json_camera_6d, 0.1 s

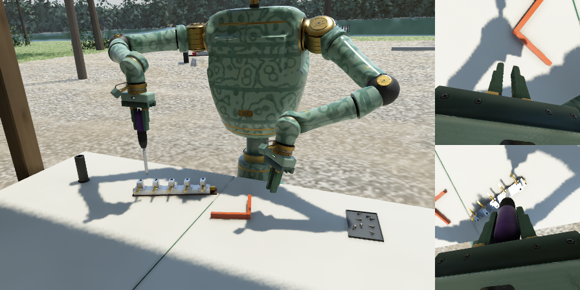R -266 -64 1160, 3 94 34, -90 -12 41, 32. L 176 137 1075, -21 94 27, -35 -33 88, 15. Base. Camera 618, -4 -93 -35
{"right": {"position": [-0.266, -0.064, 1.160], "rotation": [-0.429, 0.318, -0.845, -0.902, -0.117, 0.414], "gripper": 0.032}, "left": {"position": [0.176, 0.137, 1.075], "rotation": [-0.913, -0.094, -0.398, -0.349, -0.330, 0.877], "gripper": 0.015}, "base": [0.000, 0.000, 0.000]}

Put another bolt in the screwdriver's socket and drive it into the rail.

{"right": {"position": [-0.281, -0.041, 1.182], "rotation": [-0.430, 0.320, -0.844, -0.902, -0.120, 0.414], "gripper": 0.000}, "left": {"position": [0.231, 0.144, 1.067], "rotation": [-0.931, 0.027, -0.363, -0.351, -0.334, 0.875], "gripper": 0.015}, "base": [0.000, 0.000, 0.000]}
